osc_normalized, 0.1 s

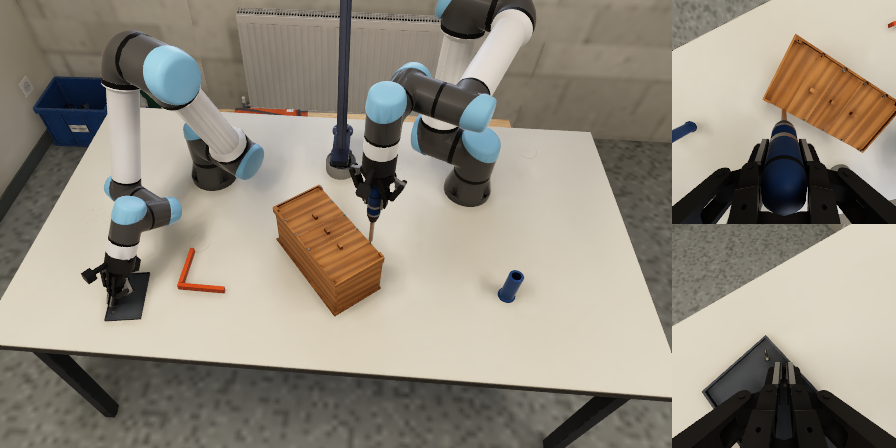R 565 -576 30, 43 -29 -85, -57 -82 -1, 6. L 416 108 330, 2 -1 -100, -38 -93 0, 34. Camera 1195 72 1197, -62 -5 -78, -8 100 0

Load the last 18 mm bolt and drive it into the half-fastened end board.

[-0.003, 0.000, 0.000, 0.000, 0.000, 0.000, 0.81, 0.000, -0.003, -0.006, 0.000, 0.000, 0.000, 0.44]
